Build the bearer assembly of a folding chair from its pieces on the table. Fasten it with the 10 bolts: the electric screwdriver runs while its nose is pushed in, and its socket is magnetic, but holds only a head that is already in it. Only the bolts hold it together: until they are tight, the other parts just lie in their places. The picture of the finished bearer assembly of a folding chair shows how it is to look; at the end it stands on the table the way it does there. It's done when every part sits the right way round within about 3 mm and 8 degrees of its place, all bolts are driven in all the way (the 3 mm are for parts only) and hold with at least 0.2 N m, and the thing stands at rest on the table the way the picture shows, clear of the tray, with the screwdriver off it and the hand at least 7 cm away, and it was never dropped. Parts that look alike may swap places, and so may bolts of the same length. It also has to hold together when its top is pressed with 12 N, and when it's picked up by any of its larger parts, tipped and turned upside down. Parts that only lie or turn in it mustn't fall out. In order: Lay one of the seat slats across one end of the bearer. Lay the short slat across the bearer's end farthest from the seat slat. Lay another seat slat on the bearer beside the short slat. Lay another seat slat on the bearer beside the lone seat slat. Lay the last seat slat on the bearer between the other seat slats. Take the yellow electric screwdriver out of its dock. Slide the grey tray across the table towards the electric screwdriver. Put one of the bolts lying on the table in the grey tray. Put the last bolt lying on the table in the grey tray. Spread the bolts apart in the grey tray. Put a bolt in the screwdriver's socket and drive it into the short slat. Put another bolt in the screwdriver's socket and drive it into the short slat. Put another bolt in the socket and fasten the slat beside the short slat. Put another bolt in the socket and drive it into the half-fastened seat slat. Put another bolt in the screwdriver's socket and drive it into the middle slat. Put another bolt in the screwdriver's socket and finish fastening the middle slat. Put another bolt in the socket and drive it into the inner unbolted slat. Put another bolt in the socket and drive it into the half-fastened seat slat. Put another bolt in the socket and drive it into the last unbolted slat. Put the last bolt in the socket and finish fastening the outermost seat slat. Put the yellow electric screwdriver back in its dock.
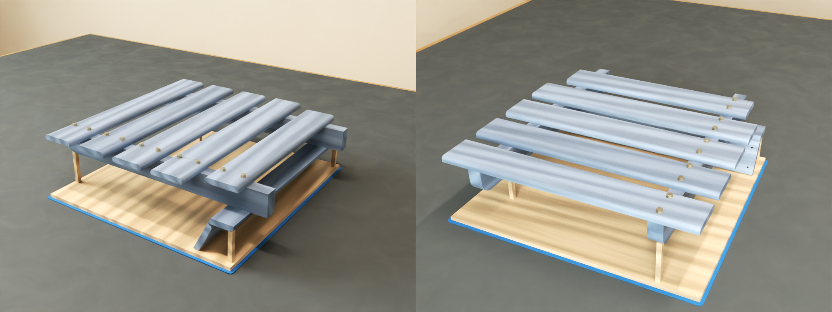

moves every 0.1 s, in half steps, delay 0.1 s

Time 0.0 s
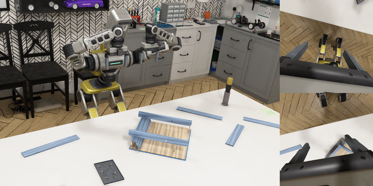C526 R482663670500600500585500553110e418641666 L531668719500600500415500447110e576647765

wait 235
R500492500 L500492500
R500478500e500478500 L500478500e500478500
R500462500e498460498 L500462500e502460500
R500450500e498446498 L500450500e502446500
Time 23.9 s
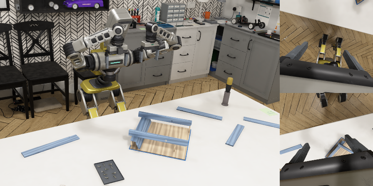C526 R482659670500600500585500553110e418639666 L531665719500600500415500447110e576645765

R500446500e498444498 L500446500e502444500
R500444500e500442498 L500444500e502442500
R500448500e500446494 L500450500e504446498
R500460500e498456492 L500460500e506456498
